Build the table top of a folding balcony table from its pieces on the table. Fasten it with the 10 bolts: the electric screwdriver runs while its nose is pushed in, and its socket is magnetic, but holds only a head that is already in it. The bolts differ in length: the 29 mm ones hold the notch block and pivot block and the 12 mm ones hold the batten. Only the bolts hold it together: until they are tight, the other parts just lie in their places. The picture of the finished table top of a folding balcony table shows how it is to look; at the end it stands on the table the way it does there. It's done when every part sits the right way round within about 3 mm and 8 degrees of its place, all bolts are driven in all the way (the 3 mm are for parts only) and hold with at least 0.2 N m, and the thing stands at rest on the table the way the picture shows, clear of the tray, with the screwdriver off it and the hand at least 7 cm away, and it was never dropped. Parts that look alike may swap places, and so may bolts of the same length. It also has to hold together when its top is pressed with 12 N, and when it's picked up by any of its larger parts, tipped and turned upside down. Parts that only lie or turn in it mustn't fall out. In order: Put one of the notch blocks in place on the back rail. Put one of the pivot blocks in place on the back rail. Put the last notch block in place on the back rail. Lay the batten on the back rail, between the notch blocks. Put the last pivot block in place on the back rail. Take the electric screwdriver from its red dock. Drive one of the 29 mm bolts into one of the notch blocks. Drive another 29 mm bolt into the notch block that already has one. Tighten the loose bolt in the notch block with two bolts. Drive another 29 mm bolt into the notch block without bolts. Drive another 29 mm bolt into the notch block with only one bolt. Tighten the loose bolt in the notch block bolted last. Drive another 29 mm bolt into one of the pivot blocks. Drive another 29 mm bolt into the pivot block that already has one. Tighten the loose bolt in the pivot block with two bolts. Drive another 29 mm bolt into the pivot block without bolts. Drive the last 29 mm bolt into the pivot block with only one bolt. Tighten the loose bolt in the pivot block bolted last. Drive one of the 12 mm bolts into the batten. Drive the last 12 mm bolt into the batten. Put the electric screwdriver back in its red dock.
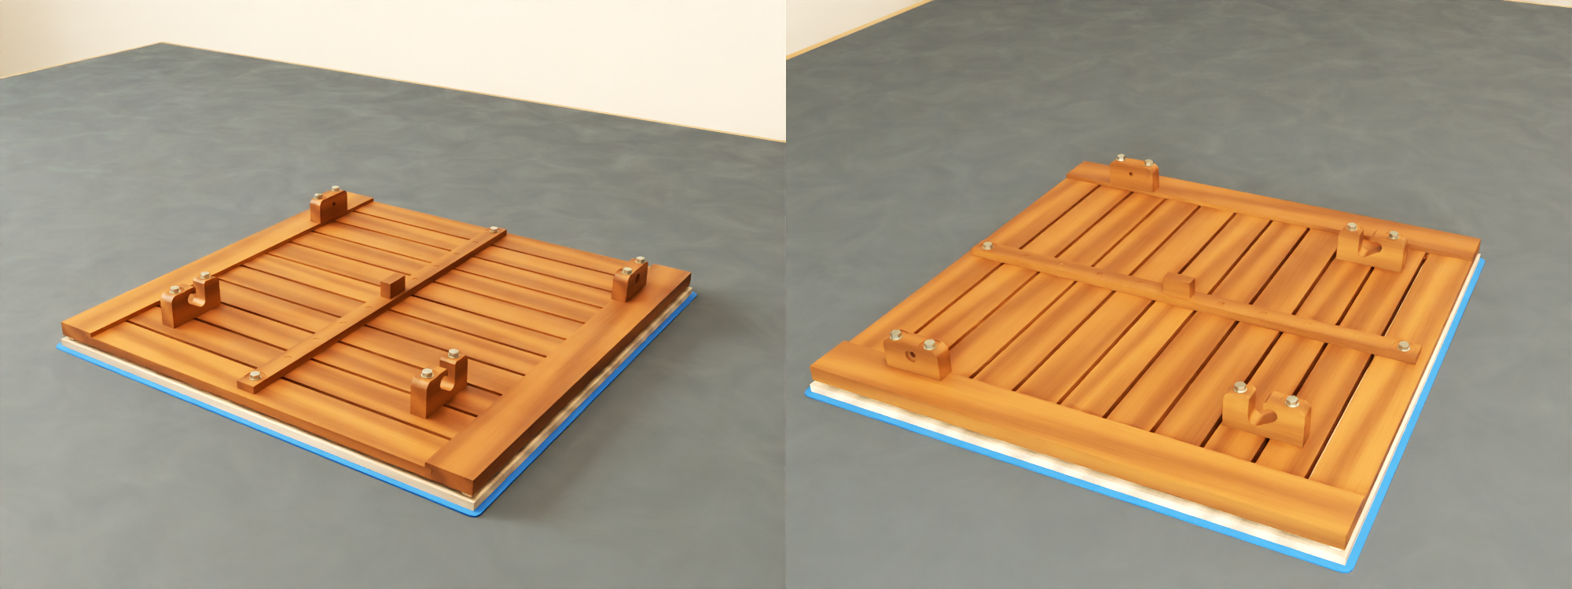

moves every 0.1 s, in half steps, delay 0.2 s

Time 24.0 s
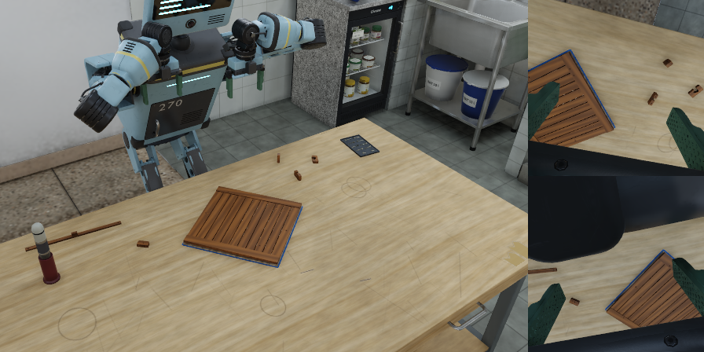C535 R421700642500600500582500557110e385682585 L489703663500600499582500557110e548666710

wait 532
L500500497
L499502493496500501500
L499504487493500501500
L498504480490500504500
L497504473486502505500
L499504466483502505500e504504504
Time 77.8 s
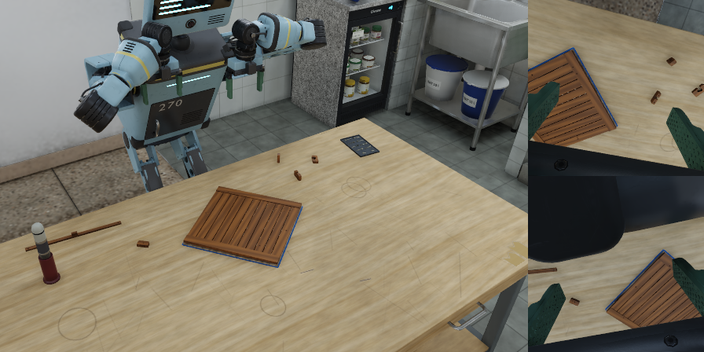C535 R421700642500600500582500557110e385682585 L489704661499600496582503557110e548667710

L498502459480502505500
L498502453476502506500
L499500448471502507500e507512507
L499496442468504507500
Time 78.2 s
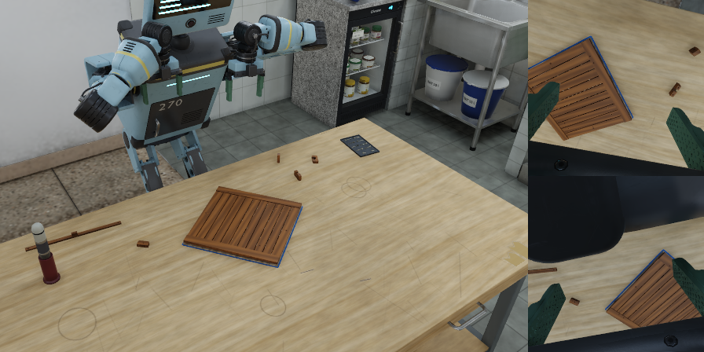C535 R421700642500600501582500557110e384682585 L488704652495598480583516554110e549669710

L501492438466506504500e507512507
L502488434463508504500
L502482431457510503500e508514509
L502474431455510503500
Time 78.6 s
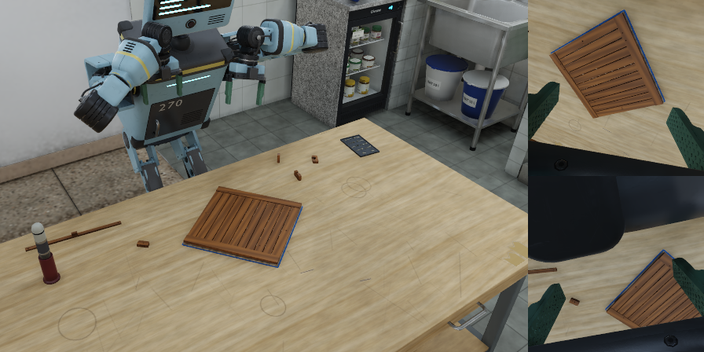C535 R421700642500600500582500557110e385682585 L488703640490591460584529546110e550672711

L501470432452512500500e509516510
L499464433451516499500
L501456438448518496500e509520510
L500448443445518493500
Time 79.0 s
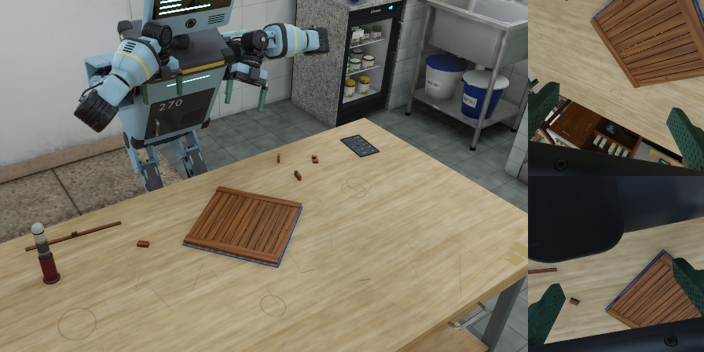C535 R422700642500600501582500557110e385682585 L488698625485573433587542526110e552675713

L496444453444522488500e509520513
L492444464444524486500
L489440475441526483500e509522516
L482440486442528480500
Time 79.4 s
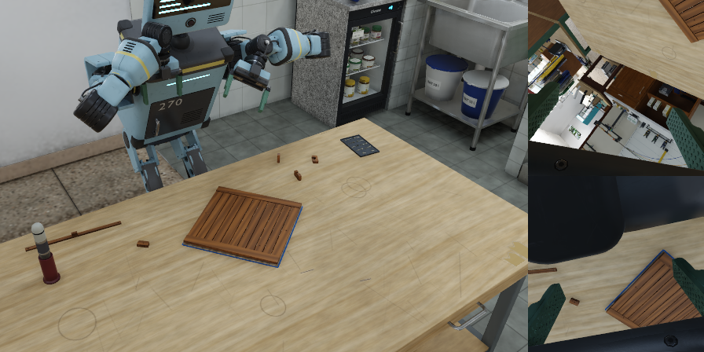C535 R421700642499600501582500557110e384682585 L488686614476542413591540495110e554680715

L477446499443528476500e509522516
L474452513443530473500
L470460524444530470500e508524517
Re497496500 L471468534445530466500
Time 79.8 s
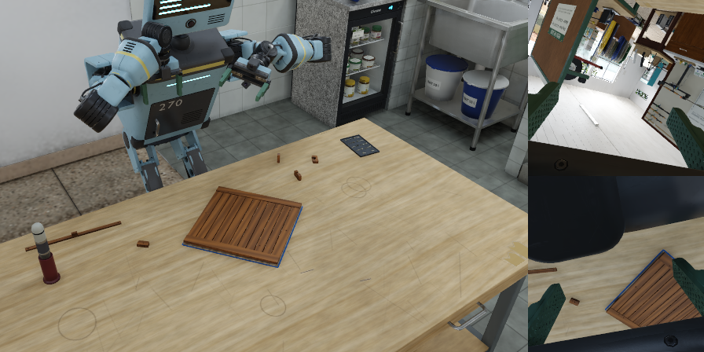C535 R422700642499600501582500557110e385682585 L484674612461509408592515463110e556685719

L472484541450528462500
L475494544450526459500
L476516545453526456500
L476526551454528455500e506522522
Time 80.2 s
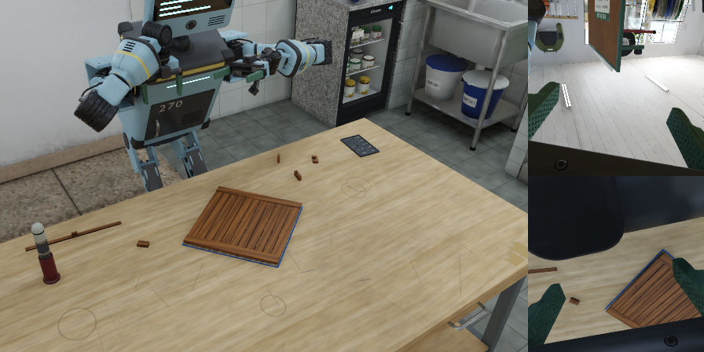C535 R421700642500600501582500557110e385682585 L477669621439486422577467446110e558690723

L477544555459528451500e504524523
Re497496500 L480558556462526448500
L484568554465526446500e502518523
Re497490500 L490580555469528444500
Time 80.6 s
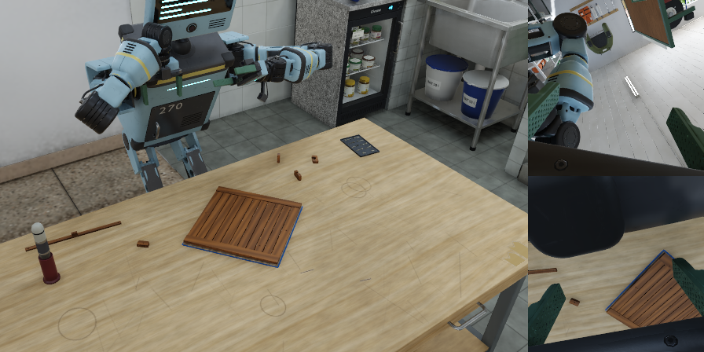C535 R422701641499600501582500557110e385683585 L473676631422488438551431449110e559694728

L500600551475526445500e502526523
L507598550476526443500e500524521
L519616545483524442500
L527614543485524441500e500516521
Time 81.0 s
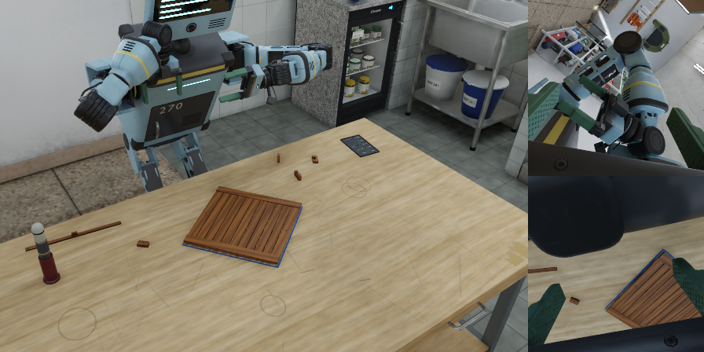C535 R421699642500600500582500557110e384681585 L471694642411511455508408462110e559699733

Re506504500 L537610542489524443500
L549608540492522443500e499514520
L557604537494520446500
L562598536499520448500e500512518
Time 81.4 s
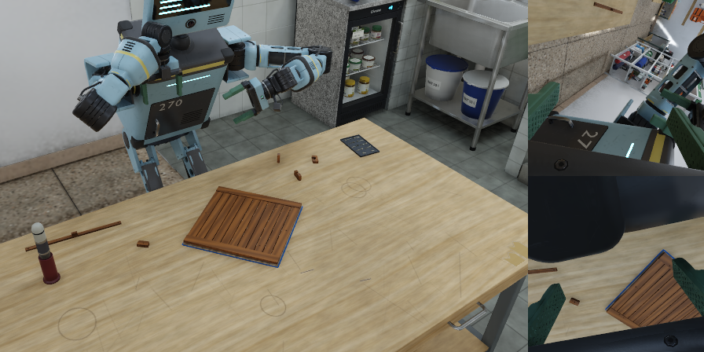C535 R421700642500600501582500557110e384682585 L478719652417545468462411474110e559702738

L567594536501518448500
L573582534503516449500e499510517
L575570532505514452500
L575566532507512456500
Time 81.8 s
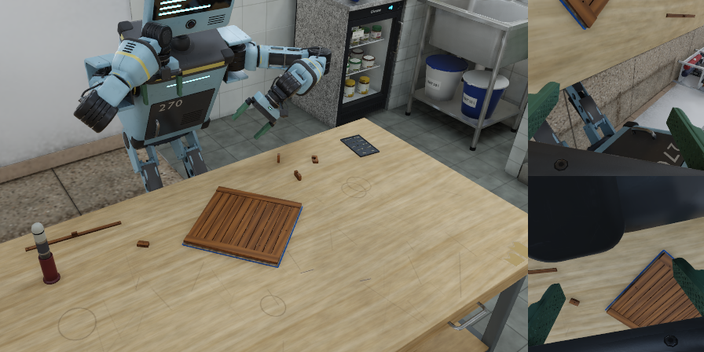C535 R421700642500600500582500557110e384682585 L493740659436574477428433483110e559704742

L573556531508510458500e498508515
L572548532508508461500
L568540531509508465500
L564534529510508467500e500508508
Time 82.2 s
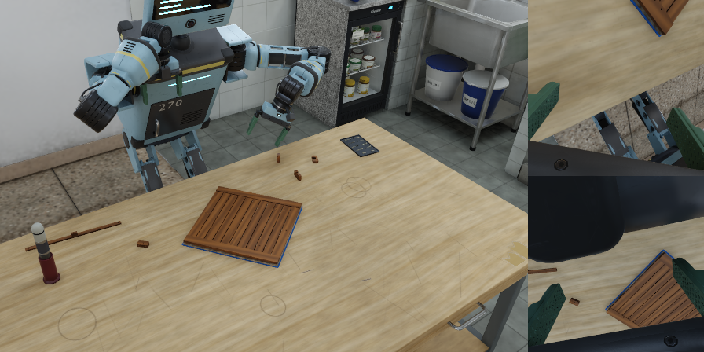C535 R421699642500600500582500557110e384681585 L509753666462591486409460488110e559705746

L557524524509506471500
L551518524509504474500
L546514521507502478500
L539512519507502481500
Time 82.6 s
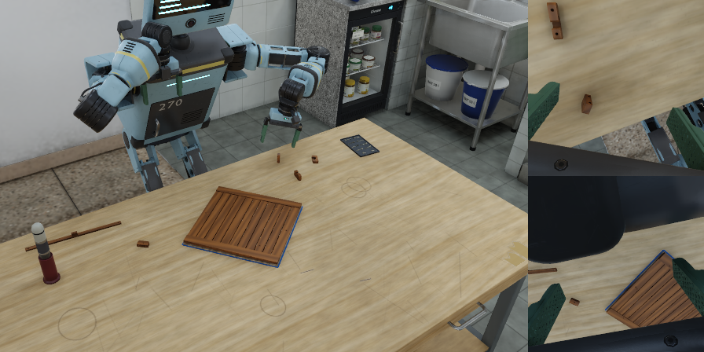C535 R421700642500600500582500557110e384681585 L523760673486599495401485491110e558706748

L532510515507502483500
L523506511505502488500e500508503
L518504508503500492500
L511502506502500496500
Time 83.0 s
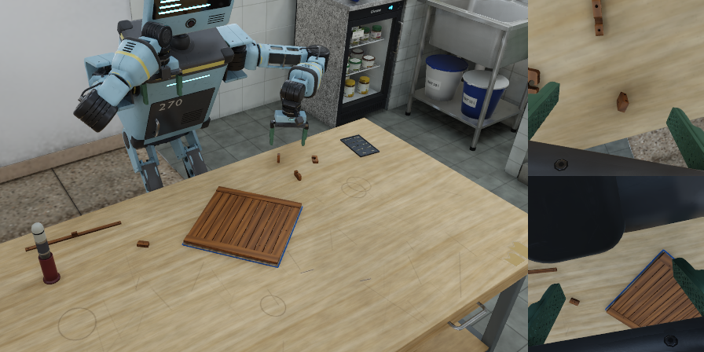C535 R421700642500600500582500557110e384682585 L531762677498600499400498492110e558707750

hold
hold
hold
hold
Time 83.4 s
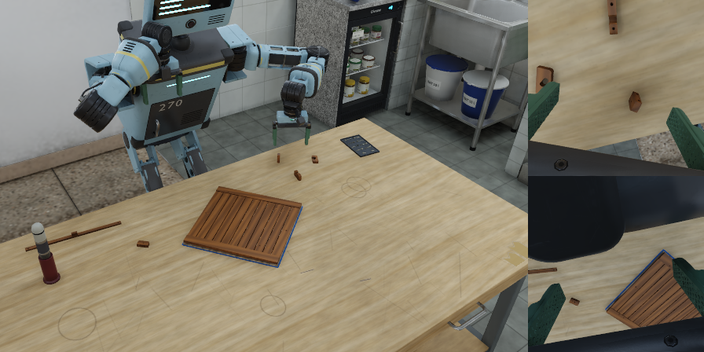C535 R421700642500600500582500557110e384682585 L532762677500600500400500492110e558707750

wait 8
L502502496500498500460
L505502485500494500460
L512506468500488500460
L520508450500480500460
L523512439500474500460
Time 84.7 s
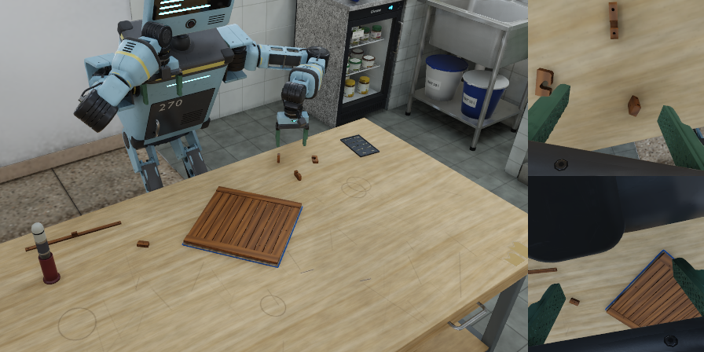C535 R421700642500600500582500557110e384682585 L534763673500600500401500485069e559708747

L526518433500472500470
L525526440500474500500
L518532457500482500500
L510538475499490499500
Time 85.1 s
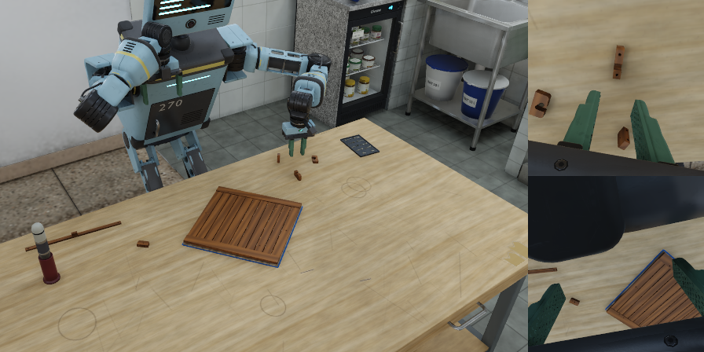C535 R421700642500600500582500557110e384682585 L539767660499600500405499468032e559711735

L503540489
L500534497500498500500
L499524501
L500514500
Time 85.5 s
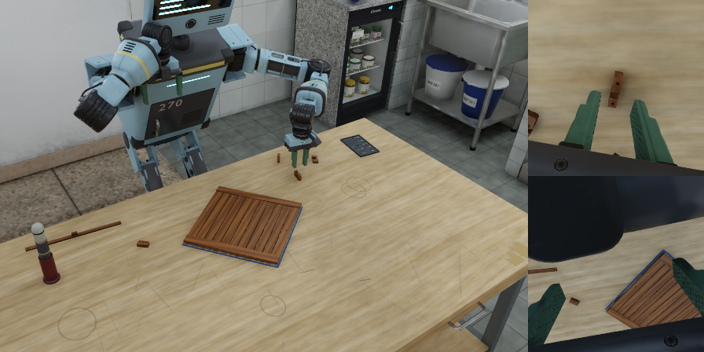C535 R421700642500600500582500557110e384682585 L540775657499600500407500463032e558715732

hold
hold
hold
hold
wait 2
